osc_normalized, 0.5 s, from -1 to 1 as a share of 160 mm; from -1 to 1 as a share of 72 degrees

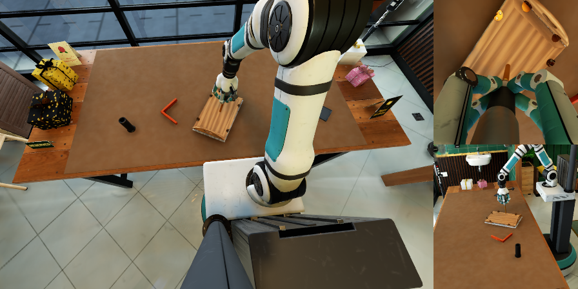R 519 94 178, -5 11 -99, 70 72 5, 20, tips 0 -21 143, 16 -6 141, 10 12 140, -10 13 142, -19 -6 143. Base. Camera 0 182 836, 38 -4 -92, -10 -100 0

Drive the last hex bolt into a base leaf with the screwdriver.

[-0.067, 0.612, -0.004, -0.086, -0.081, 0.485, 0.94, 0.000, 0.000, 0.000, 0.000, 0.000, 0.000, 0.000, 0.000, 0.000, 0.000, 0.000, 0.000, 0.000, 0.000, 0.000, 0.000, 0.000, 0.000]
